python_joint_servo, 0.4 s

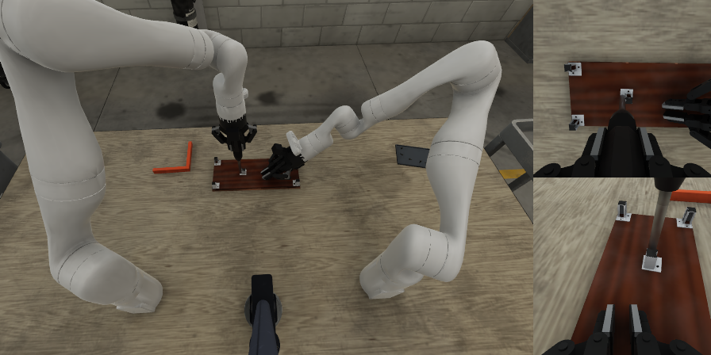R joints -24 68 -49 110 -20 21 117, 434 -39 39, -14 78 -61, 99 17 0, 13. L joints 30 29 -8 94 6 56 -40, 454 60 177, 4 0 -100, 0 -100 0, 28. Camera -90 -4 813, 55 -3 -84, -5 -100 0
right.servo_j([-0.424, 1.194, -0.850, 1.925, -0.354, 0.366, 2.047])
right.gripper.move(0.013)
left.servo_j([0.523, 0.510, -0.134, 1.634, 0.108, 0.973, -0.699])
left.gripper.move(0.028)

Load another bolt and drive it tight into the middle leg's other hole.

right.servo_j([-0.420, 1.197, -0.845, 1.925, -0.353, 0.362, 2.047])
left.servo_j([0.523, 0.505, -0.134, 1.627, 0.108, 0.986, -0.698])
left.gripper.move(0.000)
